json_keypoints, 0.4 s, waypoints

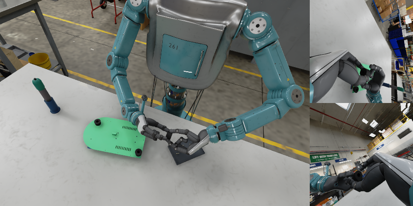R 485 60 935, 1 100 -1, 86 0 50, 28, tips 15 17 124, 15 76 126, 6 43 74. L 486 84 935, 0 -100 0, -71 0 70, 13, tips 16 -27 124, 16 -64 125, 7 -45 63. Base. Camera 799 105 1490, -61 -19 -77, -37 92 7
{"right": {"points": [483.6, -59.5, 936.3, 463.7, 60.5, 923.0, 505.3, 60.4, 947.3], "thumb": [15.2, 16.7, 124.2], "index": [15.4, 76.4, 125.7], "middle": [5.8, 43.2, 74.1]}, "left": {"points": [486.1, 204.1, 935.0, 473.9, 84.1, 946.2, 497.1, 84.0, 923.2], "thumb": [15.9, -27.0, 124.3], "index": [15.6, -64.4, 125.5], "middle": [6.6, -45.0, 62.7]}, "base": [0.0, 0.0, 0.000]}

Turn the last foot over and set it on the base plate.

{"right": {"points": [483.5, -55.2, 936.8, 465.1, 64.8, 924.3, 504.0, 64.7, 947.0], "thumb": [15.2, 19.7, 124.2], "index": [15.4, 72.4, 125.2], "middle": [5.8, 43.3, 74.2]}, "left": {"points": [486.1, 204.0, 935.1, 478.4, 84.0, 941.8, 492.6, 84.0, 927.8], "thumb": [16.4, -37.9, 122.1], "index": [17.3, -53.5, 122.5], "middle": [6.6, -45.0, 62.6]}}
